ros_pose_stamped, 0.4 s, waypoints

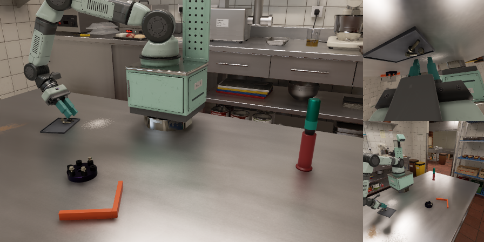R 170 -353 40, 1 71 -70, -100 1 0, 22. Camera 1084 568 480, -84 -40 -36, -42 91 0
pose: {position: {x: 0.1697, y: -0.3528, z: 0.0405}, orientation: {x: -0.650, y: 0.655, z: 0.270, w: 0.274}}
gripper: {position: 0.0224}

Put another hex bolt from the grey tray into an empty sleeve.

pose: {position: {x: 0.1678, y: -0.3538, z: 0.0364}, orientation: {x: -0.679, y: 0.625, z: 0.283, w: 0.261}}
gripper: {position: 0.0123}
